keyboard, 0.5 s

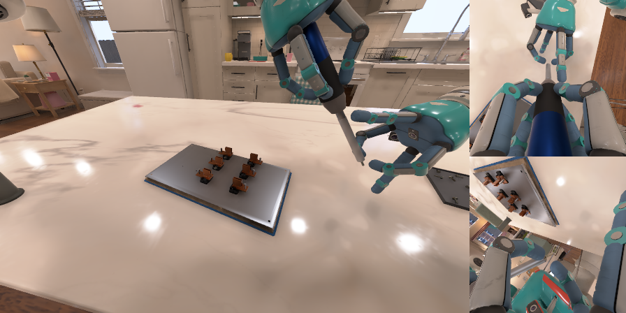R 210 150 208, -81 57 -10, 12 -1 -99, 14, tips 0 -14 111, 96 0 109, 0 14 111, -90 0 113. L 126 39 233, 59 79 -18, 66 -59 -46, 24, tips 0 19 122, 18 0 122, 0 -18 122, -19 0 122. Base. Camera 262, 0 56 83, 100 0 0

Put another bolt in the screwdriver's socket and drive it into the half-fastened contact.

R> d66 r13 w6 k8 e7 l6 x2 ring -1 0 -1 L> a30 r20 w22 i2 e2 j2 x14 thumb 0 1 2
